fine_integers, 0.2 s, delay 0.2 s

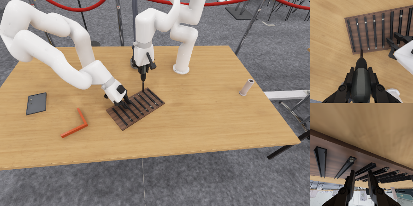R 404 -79 796, 24 51 -83, -90 43 0, 29. L 292 29 952, 0 0 -100, 43 -91 0, 30. Camera 1005 -18 1514, -63 11 -77, 11 99 6
40361,-7902,79572,-13863,22002,4281,2921,29227,2936,95236,30628,6839,-81,2989

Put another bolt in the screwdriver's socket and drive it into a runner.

40434,-8008,78977,-13852,22059,4211,2902,29354,2816,96790,30730,6854,-193,0
